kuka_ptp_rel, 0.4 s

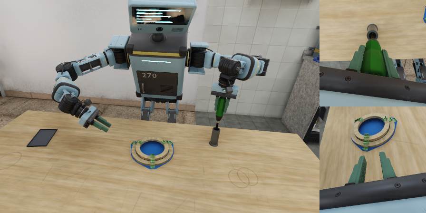R joints 95 56 -81 90 -46 56 -78, 531 -189 120, 0 84 -55, 100 0 0, 30. L joints 119 71 -80 118 96 -99 33, 429 352 216, -1 -1 -100, -26 -97 1, 33. Torso joints 394. Base. Camera 1271 146 656, -88 -9 -47, -12 99 2

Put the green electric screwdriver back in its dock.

L: PTP_REL {A1 -3.96, A2 0.48, A3 -1.49, A4 0.62, A5 -3.57, A6 4.03, A7 -0.32}
L: GRIP(0.5)
